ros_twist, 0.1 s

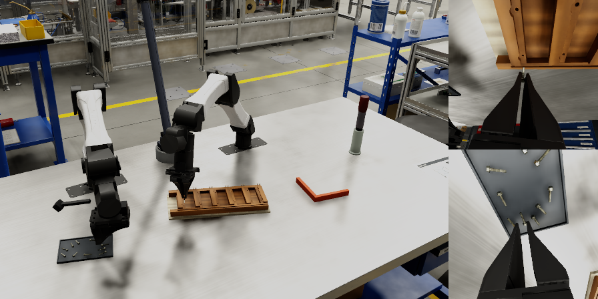R 391 -398 40, 0 7 -100, -91 41 3, 11. L 347 -109 67, 29 -23 -93, 63 78 1, 6. Camera 1417 -640 873, -75 47 -48, 52 85 2

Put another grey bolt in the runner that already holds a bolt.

right_twist: {linear: {x: 0.020, y: -0.069, z: 0.010}, angular: {x: -0.21, y: 0.00, z: 0.34}}
right_gripper: {position: 0.011}
left_twist: {linear: {x: -0.005, y: 0.007, z: -0.011}, angular: {x: 0.04, y: 0.03, z: 0.00}}
left_gripper: {position: 0.002}
